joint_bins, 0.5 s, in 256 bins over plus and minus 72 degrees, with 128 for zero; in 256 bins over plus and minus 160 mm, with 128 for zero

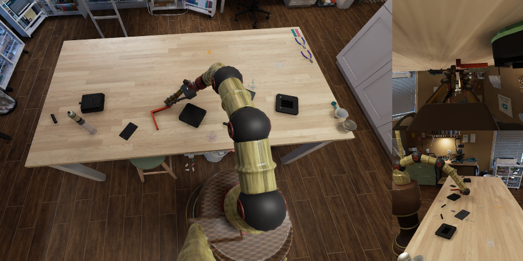R joints -4 66 29 48 67 80 37, 662 300 41, -28 88 -37, -95 -30 1, 8. Torso joints 255. Base. Camera 42 188 963, 41 -4 -91, -9 -100 0

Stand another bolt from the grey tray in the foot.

136 109 133 143 115 122 126 9 128 128 128 128
